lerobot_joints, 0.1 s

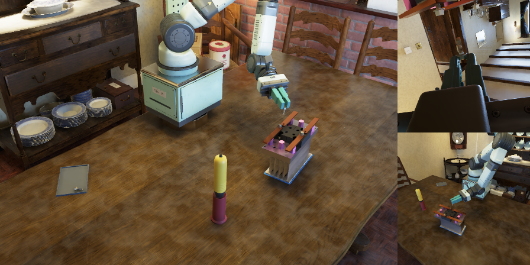R joints -56 50 -27 138 -116 61 14, 448 15 238, 83 -51 -20, 53 85 3, 10. Camera 1024 -1010 877, -57 61 -55, 73 68 0
{"j1.pos": -56.0, "j2.pos": 50.1, "j3.pos": -26.8, "j4.pos": 137.6, "j5.pos": -115.6, "j6.pos": 61.0, "j7.pos": 14.3, "grip.pos": 11}

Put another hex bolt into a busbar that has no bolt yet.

{"j1.pos": -55.6, "j2.pos": 54.6, "j3.pos": -25.0, "j4.pos": 136.1, "j5.pos": -116.6, "j6.pos": 62.1, "j7.pos": 16.2, "grip.pos": 0}
